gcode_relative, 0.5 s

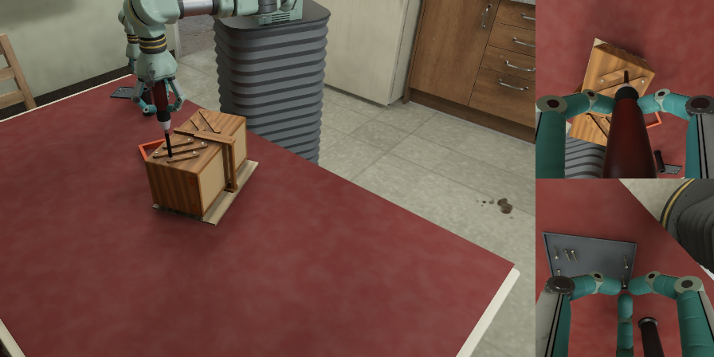R 489 -201 75, 0 0 -100, -58 81 0, 11, tips 0 -14 133, 12 7 133, -12 7 133. L 519 579 323, 0 1 -100, 99 16 0, 26, tips 0 23 132, 18 -9 132, -17 -8 132. Base. Camera 634 1547 835, -29 -74 -61, -93 37 -1

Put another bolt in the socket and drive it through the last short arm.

T1 G91 G1 X0.0 Y0.0 Z0.0 A0.0 B0.0 C0.0 S11.1
T2 G91 G1 X1.8 Y-2.5 Z0.0 A0.0 B0.0 C0.0 S11.0
